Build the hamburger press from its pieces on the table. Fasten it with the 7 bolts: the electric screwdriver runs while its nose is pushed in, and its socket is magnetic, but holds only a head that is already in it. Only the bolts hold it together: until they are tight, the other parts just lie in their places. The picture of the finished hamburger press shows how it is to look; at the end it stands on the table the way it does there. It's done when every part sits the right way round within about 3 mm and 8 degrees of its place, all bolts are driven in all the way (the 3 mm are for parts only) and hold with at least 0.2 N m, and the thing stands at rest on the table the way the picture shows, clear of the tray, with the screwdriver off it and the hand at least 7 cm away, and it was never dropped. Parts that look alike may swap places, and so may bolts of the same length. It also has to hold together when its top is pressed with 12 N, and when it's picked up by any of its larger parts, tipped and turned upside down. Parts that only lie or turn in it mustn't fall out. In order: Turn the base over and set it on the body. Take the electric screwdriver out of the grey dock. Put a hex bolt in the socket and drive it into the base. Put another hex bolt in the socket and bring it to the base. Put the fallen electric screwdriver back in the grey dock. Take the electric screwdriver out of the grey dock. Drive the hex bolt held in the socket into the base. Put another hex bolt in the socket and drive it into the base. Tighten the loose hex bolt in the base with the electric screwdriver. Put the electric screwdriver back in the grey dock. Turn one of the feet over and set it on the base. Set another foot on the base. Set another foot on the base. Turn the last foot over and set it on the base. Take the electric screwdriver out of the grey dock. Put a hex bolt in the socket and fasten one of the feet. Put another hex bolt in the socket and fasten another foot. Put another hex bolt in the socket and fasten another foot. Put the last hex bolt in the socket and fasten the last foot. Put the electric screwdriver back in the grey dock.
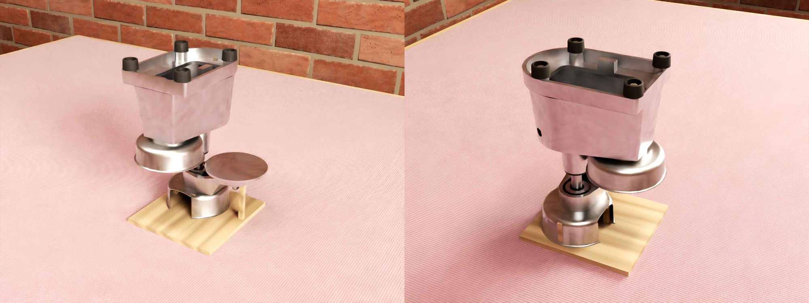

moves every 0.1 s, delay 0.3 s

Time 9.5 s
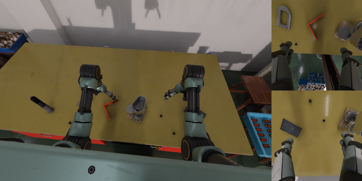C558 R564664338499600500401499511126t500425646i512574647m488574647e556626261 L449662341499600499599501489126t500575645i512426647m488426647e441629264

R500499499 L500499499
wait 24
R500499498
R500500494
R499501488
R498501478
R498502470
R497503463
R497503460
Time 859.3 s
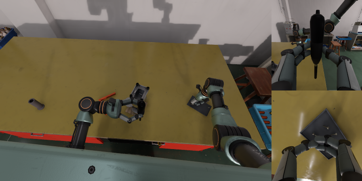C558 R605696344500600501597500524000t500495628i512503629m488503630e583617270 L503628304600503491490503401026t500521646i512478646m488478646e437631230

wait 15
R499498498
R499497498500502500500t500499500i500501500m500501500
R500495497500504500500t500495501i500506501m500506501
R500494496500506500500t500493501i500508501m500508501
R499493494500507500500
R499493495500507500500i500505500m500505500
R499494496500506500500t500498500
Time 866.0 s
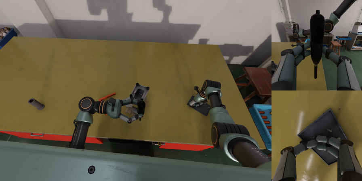C558 R605701344501600501596499528000t500493629i512506630m488506631e582616272 L503628304600503491490503401026t500521646i512478646m488478646e437631230

Rt500505497i500496498m500496498
Rt500504498
hold
Rm500497499
hold
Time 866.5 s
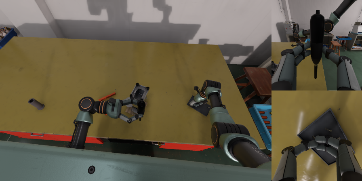C558 R605701344501600501596499528000t500495628i512503629m488503630e583616272 L503628304600503491490503401026t500521646i512478646m488478646e437631230

hold
Rt500503499
R499497499
R500494499m500498499
R500490499
R499488499
R499488499t500502499
R500489498
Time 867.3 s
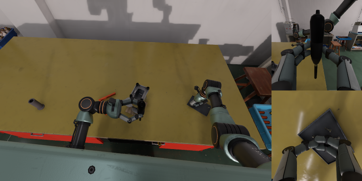C558 R605699344501600501596499528000t500495628i512504629m488503630e583616271 L503628304600503491490503401026t500521646i512478646m488478646e437631230

R500493498
hold
R500498499
Ri500498500
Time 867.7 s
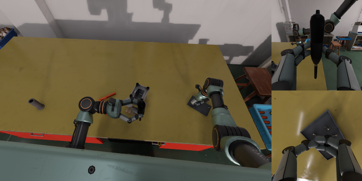C558 R605696344501600501596499528000t500495628i512504629m488503630e583617269 L503628304600503491490503401026t500521646i512478646m488478646e437631230

hold
hold
Ri500498499
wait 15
R499498499500501500500t500504498i500496498m500497498
R499497498500503500500t500508495i500493496m500493496
R499496496500505500500
R499495495500507500500t500503497i500498498m500498498
R499494495500508500500t500496500i500505500m500505500
R500494495500507500500t500493501i500507501m500507501
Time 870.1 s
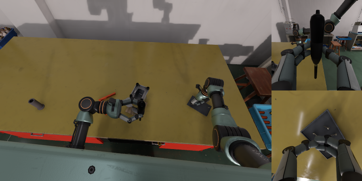C558 R604695343500600501597499525000t500496628i512502630m488502629e583618268 L503628304600503491490503401026t500521646i512478646m488478646e437631230

R500496496500505500500t500494502
Ri500504501m500504501
R499498499
hold
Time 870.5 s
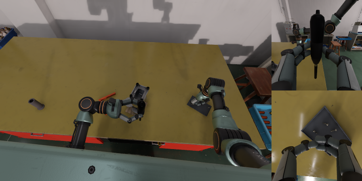C558 R605693342501600501599499516000t500492628i512507630m488507630e584619266 L503628304600503491490503401026t500521646i512478646m488478646e437631230

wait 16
Rt500499500i500501500m500501500
R499501500500499500500
R499504502500497500500t500498500i500502500m500502500
R499509503500495500500
R499513504500494500500t500498500i500502500m500502500
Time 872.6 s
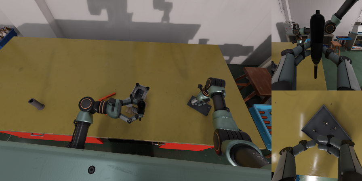C558 R604693342501600501599499515004t500489629i512510631m488510631e584619266 L503628304600503491490503401026t500521646i512478646m488478646e437631230

R499513503500494500500
R499511503501496500500
R499508501501498500500
R499504500
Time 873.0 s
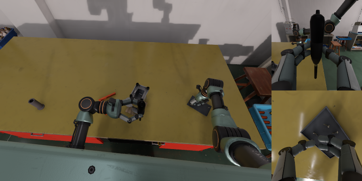C558 R604698343500600501598500522007t500487630i512512631m488512631e583617270 L503628304600503491490503400026t500521646i512478646m488478646e437631230

R500501499
hold
hold
hold
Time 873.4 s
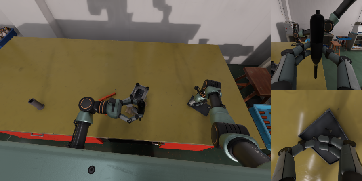C558 R604701344500600501597500525008t500487630i512512631m488512631e582616272 L503628304600503491490503400026t500521646i512478646m488478646e437631230

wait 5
Rt500506500i500495500m500495500
R499499499
Ri500495500m500495500
Rt500504500i500495500m500495500
Rt500501499i500499499m500499499
Rt500503498i500497498m500497498
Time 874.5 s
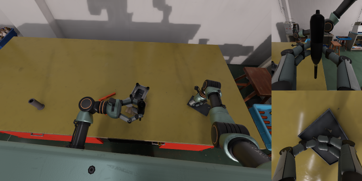C558 R604701344500600501597500525000t500491630i512508631m488508631e582616272 L503628304600503491490503401026t500521646i512478646m488478646e437631230

Rt500504497i500496498m500496498
hold
Ri500497499
hold
Rt500503499
hold
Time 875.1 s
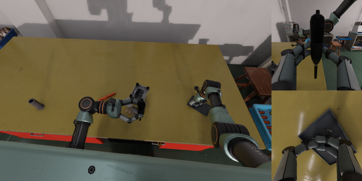C558 R604701344500600501597500525000t500496628i512504630m488504630e582616272 L503628304600503491490503401026t500521646i512478646m488478646e437631230

Rt500503498i500497499
Rt500503498m500497499
hold
R500496499
R500492499t500503499i500498499m500498499 Li500520492
R500489498
R499487498t500502499
R500488499
R500491500
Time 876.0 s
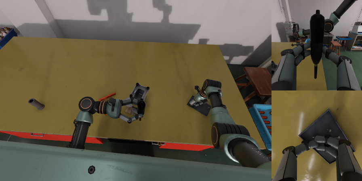C558 R604699344500600501597500525000t500496629i512504630m488504630e583617271 L503628304600503491490503401026t500521646i512478646m488478646e437631230

hold
hold
hold
hold
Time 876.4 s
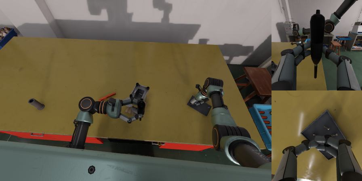C558 R604696344500600501597500525000t500495629i512504630m488504630e583617270 L503628304600503491490503401026t500521646i512478646m488478646e437631230

hold
hold
hold
hold
Li500519493
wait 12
Lm500519493
R500498498500501500500t500501499i500499499m500499499
R500496497500503500500t500500499i500501500m500501500
R500494495500505500500t500494501i500507501m500507501
R499492494500507500500t500495501i500505501m500505501
R500492494500507500500t500493501i500507501m500507501
R500493495500507500500i500504500m500504500
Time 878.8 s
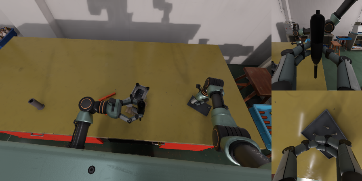C558 R604695343500600501598500521000t500494629i512505630m488505630e584618268 L503628304600503491490503401026t500521646i512478646m488478646e437631230

R500496496500505500500
R500498498
hold
hold
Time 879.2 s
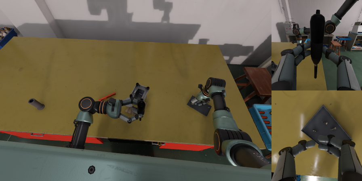C558 R604693342500600501599500512007t500487630i512511631m488511631e584619266 L503628304600503491490503401026t500521646i512478646m488478646e437631231

R499498499
hold
hold
hold
hold
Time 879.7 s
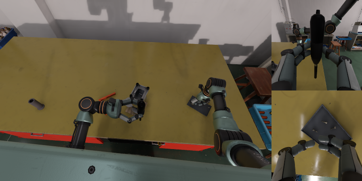C558 R604692341500600501599500512008t500487630i512512631m488512631e584619266 L503628304600503491490503401026t500521646i512478646m488478646e437631230

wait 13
R500499499
R500502500500498500500
R500505502500495500500
R499509504500492500500
R499512505500490500500
R498513504500491499500
R499511503500495499500
